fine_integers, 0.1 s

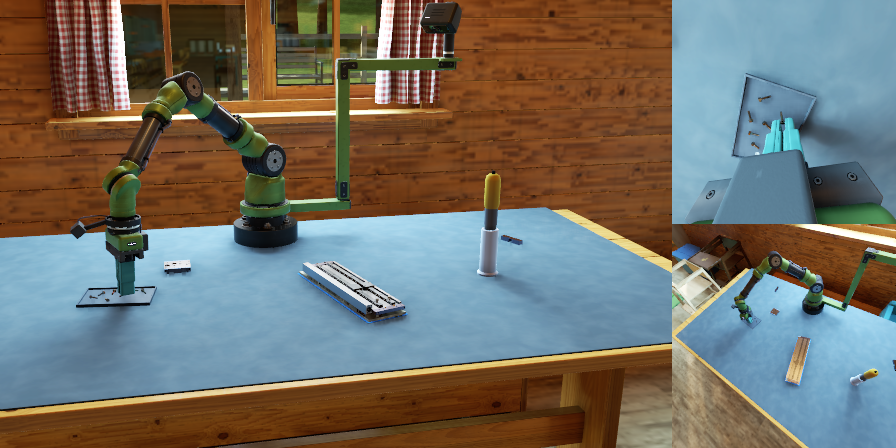R 382 -333 30, 1 -4 -100, 93 38 0, 6. Camera 1844 -194 570, -94 20 -28, 20 98 0
38168,-33339,2953,17354,25808,-376,603

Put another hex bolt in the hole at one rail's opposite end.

38176,-29214,4462,17256,24812,-1372,0
